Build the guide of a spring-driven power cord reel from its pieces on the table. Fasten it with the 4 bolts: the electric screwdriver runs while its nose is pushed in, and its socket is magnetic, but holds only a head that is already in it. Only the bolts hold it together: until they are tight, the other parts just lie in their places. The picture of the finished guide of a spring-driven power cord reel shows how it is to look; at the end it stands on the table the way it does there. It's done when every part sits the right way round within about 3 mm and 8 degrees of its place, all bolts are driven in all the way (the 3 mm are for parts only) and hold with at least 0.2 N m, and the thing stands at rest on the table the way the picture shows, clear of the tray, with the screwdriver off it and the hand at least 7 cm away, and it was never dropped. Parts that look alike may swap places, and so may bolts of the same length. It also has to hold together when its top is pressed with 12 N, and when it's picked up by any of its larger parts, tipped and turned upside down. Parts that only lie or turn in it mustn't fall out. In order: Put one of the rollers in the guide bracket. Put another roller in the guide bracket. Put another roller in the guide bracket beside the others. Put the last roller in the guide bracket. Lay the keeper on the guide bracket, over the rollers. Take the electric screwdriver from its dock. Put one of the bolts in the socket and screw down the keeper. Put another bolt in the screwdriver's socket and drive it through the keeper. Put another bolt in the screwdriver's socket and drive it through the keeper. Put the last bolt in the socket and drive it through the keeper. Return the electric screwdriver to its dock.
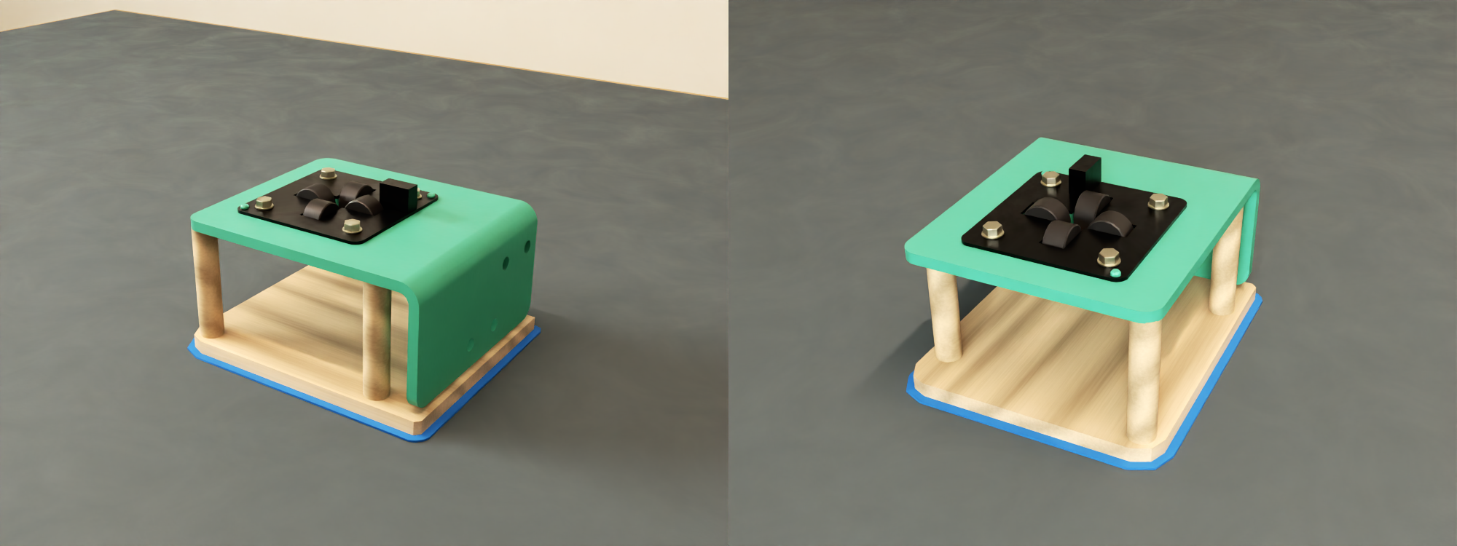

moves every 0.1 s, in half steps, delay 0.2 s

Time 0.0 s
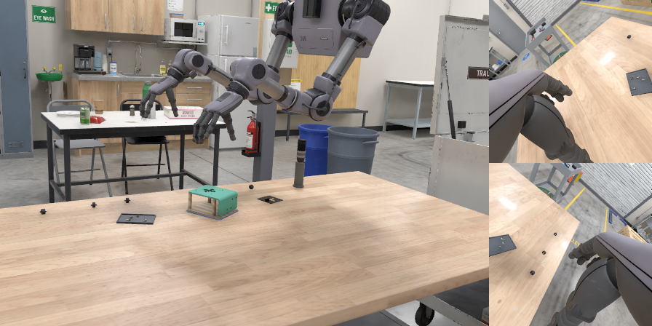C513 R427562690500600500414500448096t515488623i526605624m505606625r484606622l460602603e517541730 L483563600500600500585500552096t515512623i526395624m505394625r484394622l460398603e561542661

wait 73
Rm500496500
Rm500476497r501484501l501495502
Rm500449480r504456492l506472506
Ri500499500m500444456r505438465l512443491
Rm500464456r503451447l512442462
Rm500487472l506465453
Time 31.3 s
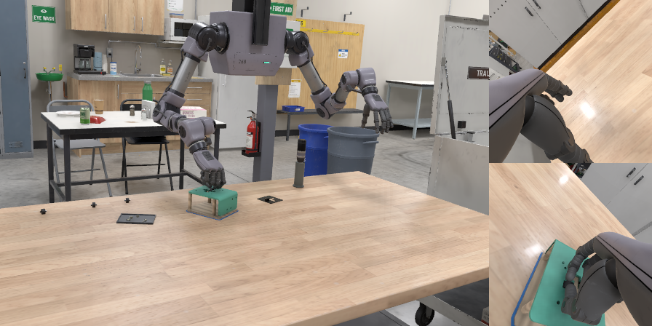C513 R479620660500600499576500435000t515535608i521554610m505544568r488541561l473538555e423570747 L630570742500600500464500593096t515512623i526395624m505394625r484394622l460398603e599562832

Rt501502499i500498499
Rt500501500i500499500
Rt500499500i500501500
hold
Rt500498500i500502500
Rt500497500i500504500m500500501r500500501l500500501
Ri501505500m500500503r500499503l500499502
Rt501500500m500500504r500499504l500499503
Ri500502500m500500504
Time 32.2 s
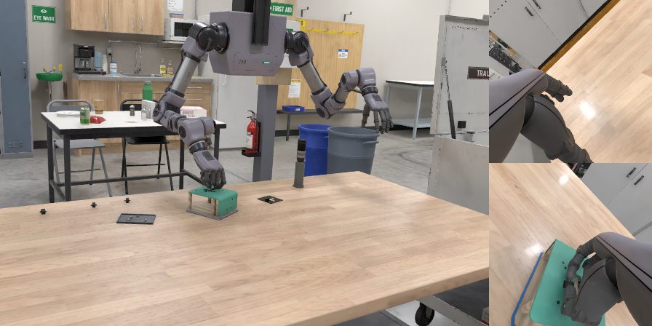C513 R479620660500600499576500435004t514532608i522558610m505544569r489541562l473538556e423570747 L630570742500600500464500593096t515512623i526395624m505394625r484394622l460398603e599562832

R500496500m500500503r500500502l500500502
R500490500t500499500i500501500
R500478500t500497500i500503500r500500501
R500466500
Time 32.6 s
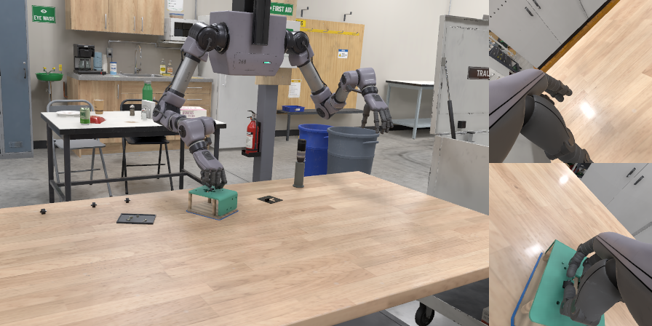C513 R479619660500600499576500435004t515533608i522560610m505544574r489540565l473538559e423570746 L630570742500600500464500593096t515512623i526395624m505394625r484394622l460398603e599562832

R499460498
R500466500i500501500
R500480500
hold
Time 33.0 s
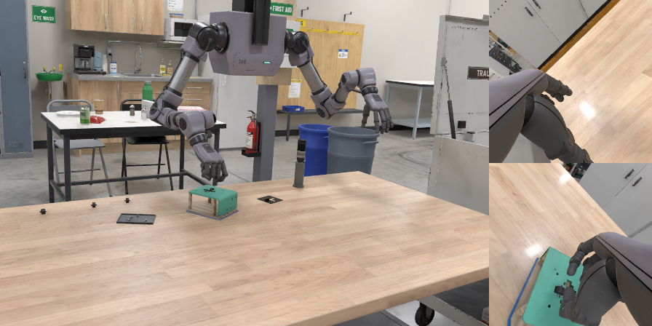C513 R479612660500600499576499435008t515530608i522563610m505544574r489540566l473538559e419568745 L630570742500600500464500593096t515512623i526395624m505394625r484394622l460398603e599562832

R500500500
hold
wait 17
R493500499500506500500
R480502497500514500500
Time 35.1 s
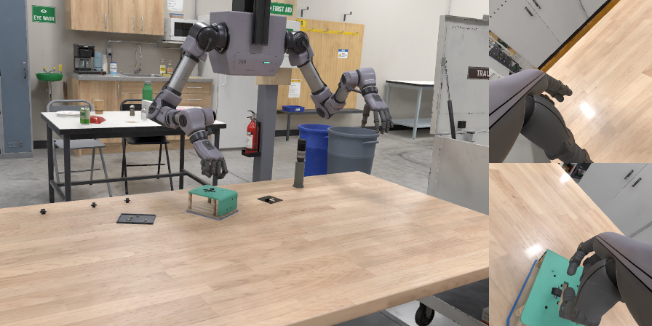C513 R479611660500600499576500435008t515530608i522563610m505544574r489540566l473538559e419567744 L630570742500600500464500593096t515512623i526395624m505394625r484394622l460398603e599562832

R456504494500528500500
R434508490500544500500
R415510489500556500500
R405512487500562500500
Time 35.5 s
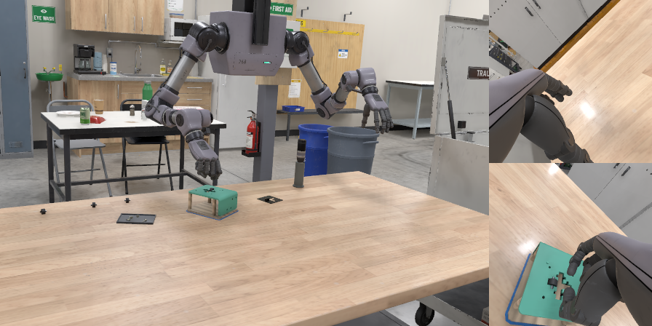C513 R470612658500600500562500421008t515530608i522563610m505544574r489540566l473538559e412564746 L630570742500600500464500593096t515512623i526395624m505394625r484394622l460398603e599562832

R400510487500566500500
R400510487498566501500
R400510487499566503500
R401510489499566503500
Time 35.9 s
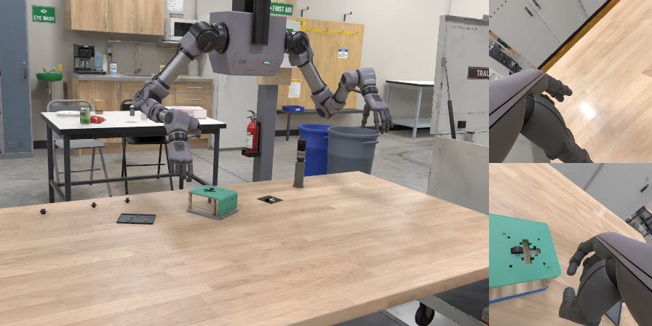C513 R449614656501600500519500402008t515530608i522563610m505544574r489540566l473538559e401556749 L630570742500600500464500593096t515512623i526395624m505394625r484394622l460398603e599562832

R400510487498568501500
R399512485500568500500
R403512483501566502500
R400512483501568502500
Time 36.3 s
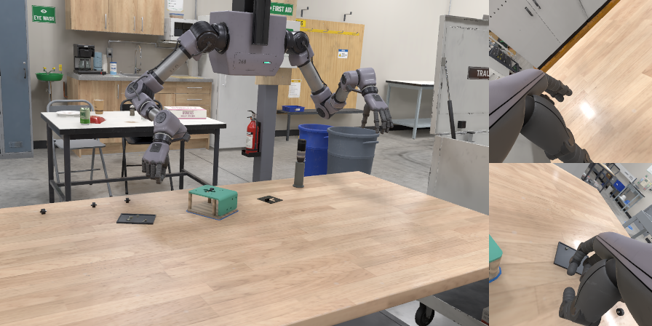C513 R429616653501600499471500404008t515530608i522563610m505544574r489540566l473538559e394549747 L630570742500600500464500593096t515512623i526395624m505394625r484394622l460398603e599562832

R401510484499568503500
R399508488499568503500
R400510490501566502500
R395510490501566502500
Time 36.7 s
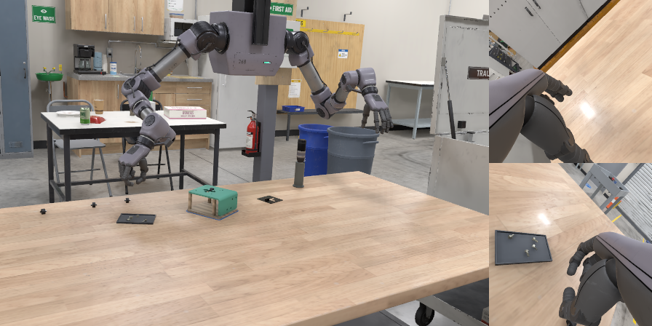C513 R408619650500600499429499429008t515530608i522563610m505544574r489540566l473538559e393546741 L630570742500600500464500593096t515512623i526395624m505394625r484394622l460398603e599562832

R401508489501564502500
R408508488501560502500
R431508489500548500500
R452508491500534500500
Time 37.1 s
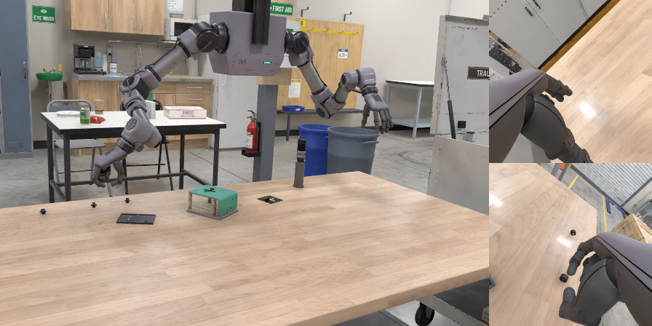C513 R386621648500600499405500468008t515530608i522563610m505544574r489540566l473538559e395546733 L630570742500600500464500593096t515512623i526395624m505394625r484394622l460398603e599562832

R475506495501518502500
R491502500
R498500501
hold
